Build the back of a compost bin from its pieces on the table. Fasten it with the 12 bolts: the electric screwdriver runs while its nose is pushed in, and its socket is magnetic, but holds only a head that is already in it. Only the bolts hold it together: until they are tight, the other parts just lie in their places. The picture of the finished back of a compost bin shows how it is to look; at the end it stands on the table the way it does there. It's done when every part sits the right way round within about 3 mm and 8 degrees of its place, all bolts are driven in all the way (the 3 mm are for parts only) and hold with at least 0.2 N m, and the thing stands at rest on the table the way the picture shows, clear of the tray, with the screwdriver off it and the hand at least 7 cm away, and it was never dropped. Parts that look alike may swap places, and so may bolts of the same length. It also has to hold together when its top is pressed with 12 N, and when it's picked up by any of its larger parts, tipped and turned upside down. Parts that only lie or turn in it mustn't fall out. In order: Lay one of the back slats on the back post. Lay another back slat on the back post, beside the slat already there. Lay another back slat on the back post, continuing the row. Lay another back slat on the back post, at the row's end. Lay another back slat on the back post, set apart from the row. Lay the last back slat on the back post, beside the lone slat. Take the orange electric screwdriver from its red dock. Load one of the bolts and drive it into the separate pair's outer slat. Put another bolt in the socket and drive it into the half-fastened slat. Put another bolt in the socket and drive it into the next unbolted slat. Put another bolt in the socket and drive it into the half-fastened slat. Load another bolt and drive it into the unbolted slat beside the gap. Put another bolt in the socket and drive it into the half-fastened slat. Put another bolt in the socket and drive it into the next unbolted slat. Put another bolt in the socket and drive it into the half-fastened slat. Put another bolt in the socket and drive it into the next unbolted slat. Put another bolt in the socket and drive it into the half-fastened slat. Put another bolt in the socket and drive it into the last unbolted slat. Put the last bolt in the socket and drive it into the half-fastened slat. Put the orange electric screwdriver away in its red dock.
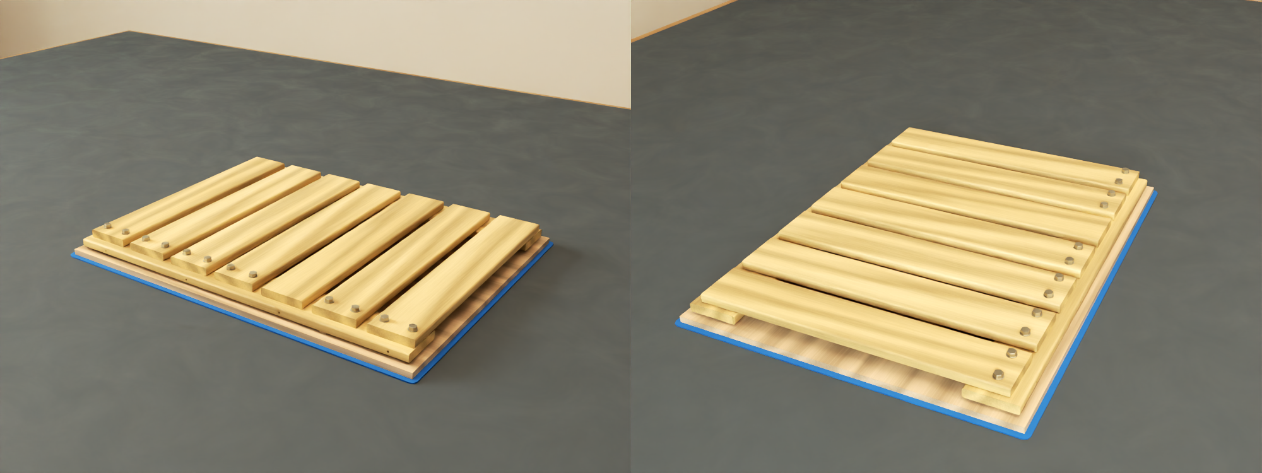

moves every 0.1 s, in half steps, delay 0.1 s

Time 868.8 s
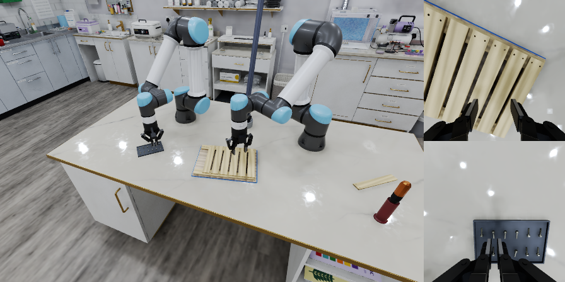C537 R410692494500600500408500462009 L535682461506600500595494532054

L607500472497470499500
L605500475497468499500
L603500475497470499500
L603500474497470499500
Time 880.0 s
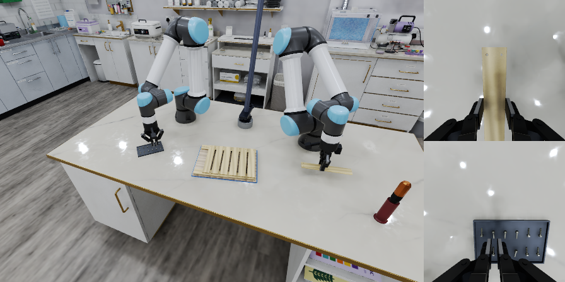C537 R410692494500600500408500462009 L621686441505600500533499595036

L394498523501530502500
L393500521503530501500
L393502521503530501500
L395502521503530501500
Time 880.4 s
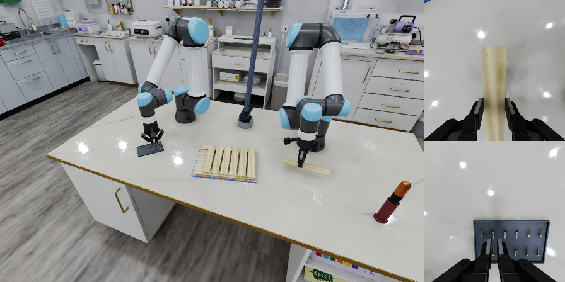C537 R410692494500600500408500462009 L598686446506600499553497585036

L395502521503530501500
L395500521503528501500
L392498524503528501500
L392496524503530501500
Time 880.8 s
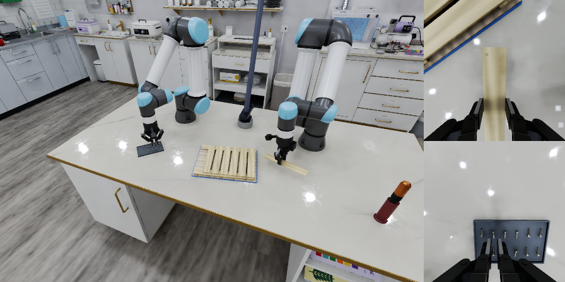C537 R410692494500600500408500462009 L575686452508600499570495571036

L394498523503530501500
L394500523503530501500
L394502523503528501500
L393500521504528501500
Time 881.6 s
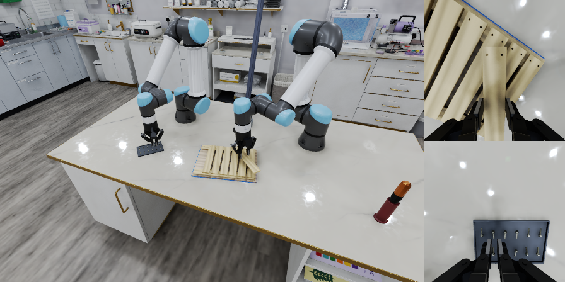C537 R410692494500600500408500462009 L529686462510600499594491533036

L390496524504528501500
L392498524504530501500
L390500524504530501500
L392500524502528499500
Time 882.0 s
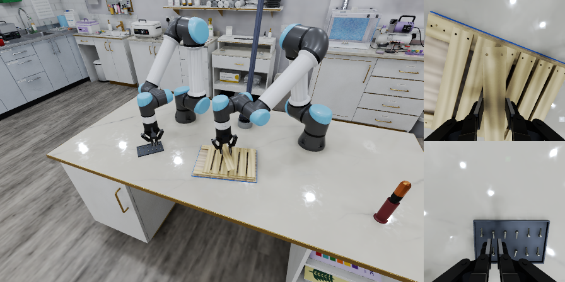C537 R410692494500600500408500462009 L506685468510599499599490511036

L398502522502528499500
L411506518503526501500
L425512515504520501500
L446522509503514501500
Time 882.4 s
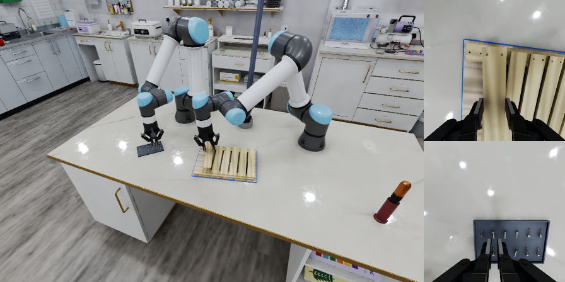C537 R410692494500600500408500462009 L485686473511599498599489492036

L466530505500508500500
L484524501501504502500
L495514497
hold
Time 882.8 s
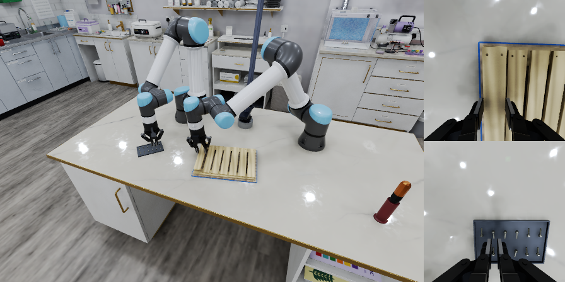C537 R410692494500600500408500462009 L479691474511599499598489486036

hold
hold
L500500500
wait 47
L500502500
L501506502
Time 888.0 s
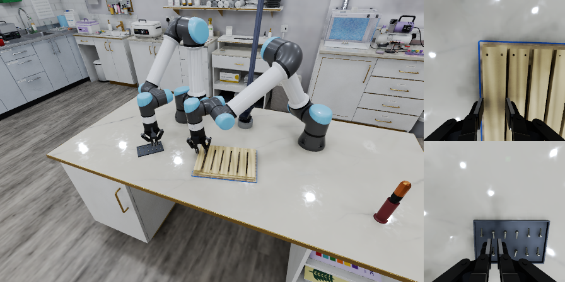C537 R410692494500600500408500462009 L479691474511599499598489486036

L501510502499502503500
L500512500499502504500
L500510500499500504500
L500508500
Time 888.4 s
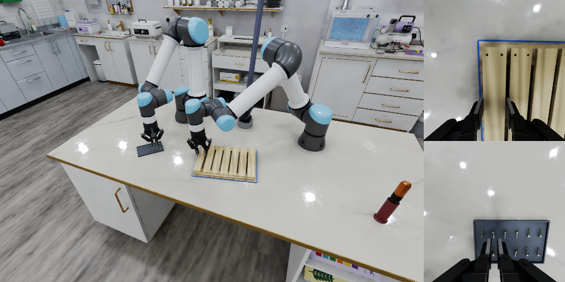C537 R410692494500600500408500462009 L479694474509600498599491485036

hold
L500502500
hold
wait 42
L500502500500500500515
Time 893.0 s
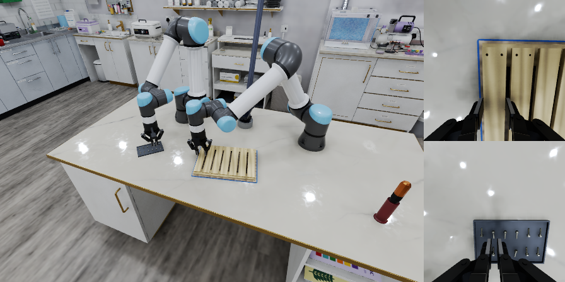C537 R410692494500600500408500462009 L479694474508600499599492485036

L500502500500500500506
hold
hold
hold
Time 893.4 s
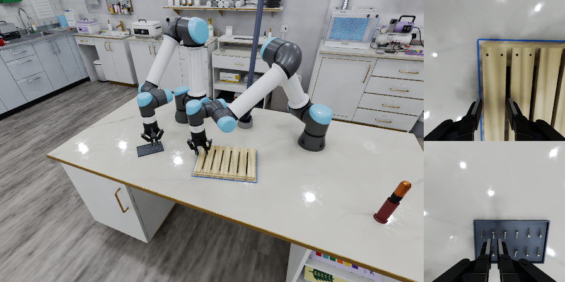C537 R410692494500600500408500462009 L479694474508600499599492485042

hold
hold
L499498498
L497494499
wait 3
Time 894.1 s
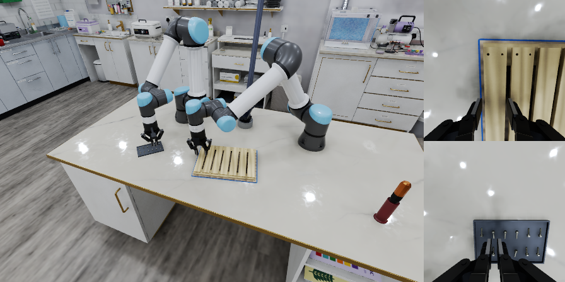C537 R410692494500600500408500462009 L479694474508600499599492485042

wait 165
L500498500
L501494502
L501486502
L502472499
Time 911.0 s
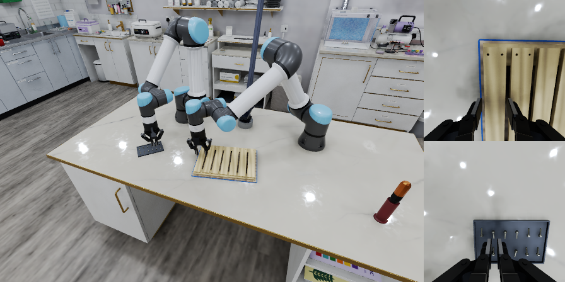C537 R410692494500600500408500462009 L479693474508600499599492485042

L505462496
L512456492
L522458489
L538464482500502500500
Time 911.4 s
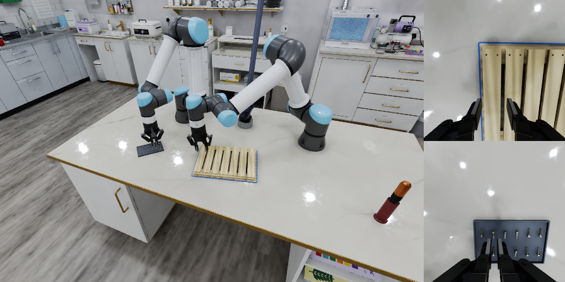C537 R410692494500600500408500462009 L481684473508600498599492486042

L553468475
L568466464501502502500
L578464456503504501500
L587462456
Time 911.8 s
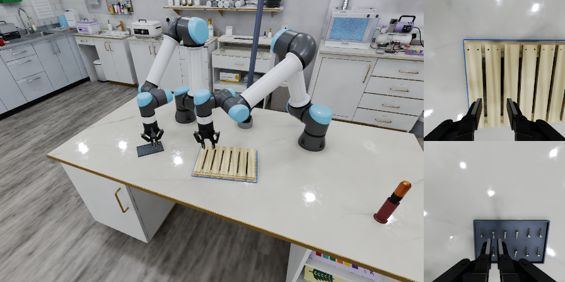C537 R410692494500600500408500462009 L494677466506600499598493484042

L591462456499504498516
L591462456499504498500
L592462454500502500500
L591464456500502500500
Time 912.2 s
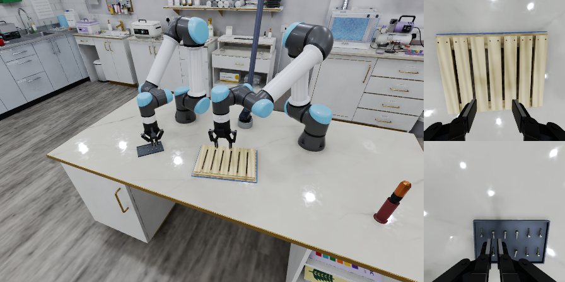C537 R410692494500600500408500462009 L514669456506600499598494481058

L591466456499504498500
L592466454499504498500
L590468452502504499500
L588470453
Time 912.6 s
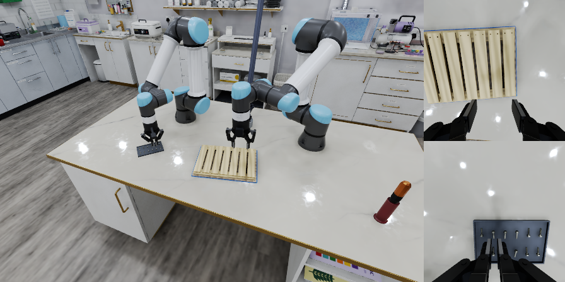C537 R410692494500600500408500462009 L534661447504600499598496478058

L587472451499502498500
L589472449499504498500
L589472451499504498500
L591472450499504498500
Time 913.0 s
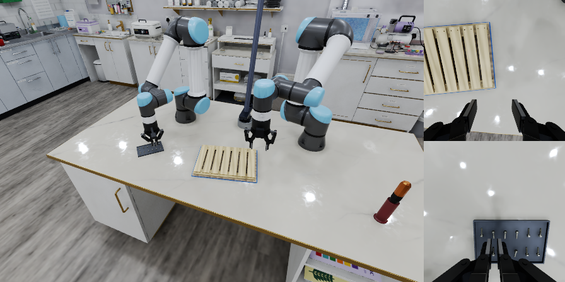C537 R410692494500600500408500462009 L553655436504600500597496476058

L590474452
L590476452499502498500
L590476452500504500500
L592478452
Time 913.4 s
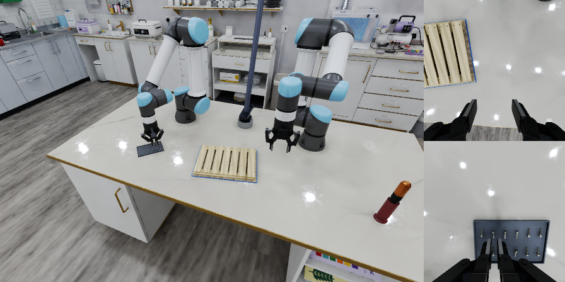C537 R410692494500600500408500462009 L573649426503600499596497473058

L591478450499504498500
L591480450499504498500
L594482451
L592484454499502498500
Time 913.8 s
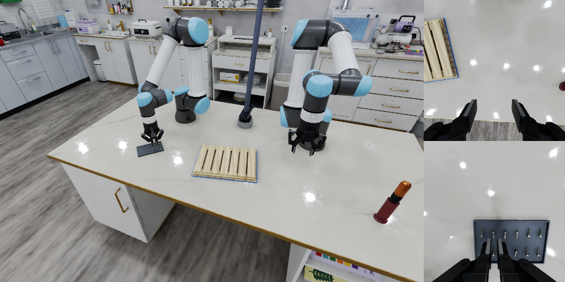C537 R410692494500600500408500462009 L593645415502600500596498471058

L594486453500504500500
L594486453500504500500
L590488454
L590488454499504498500
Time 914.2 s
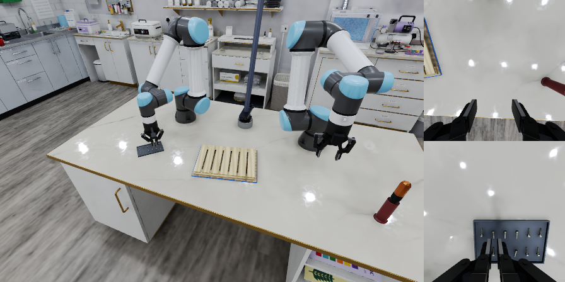C537 R410692494500600500408500462009 L613642405501600499595499468058

L590490454
L590490452500504500500
L593492449
L591492450500502500500
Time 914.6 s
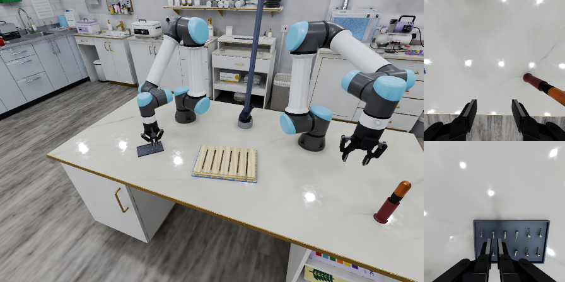C537 R410692494500600500408500462009 L633640395500600500594500465058

L590494452499504498500
L590496454499504498500
L591498456
L576500463500502500500
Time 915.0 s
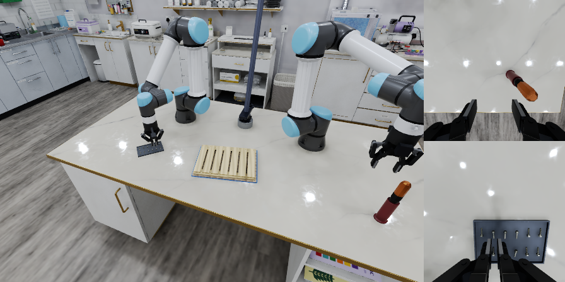C537 R410692494500600500408500462009 L653638385500600500593500463058

L562504470
L545516477500502500500
L529524485
L516522491
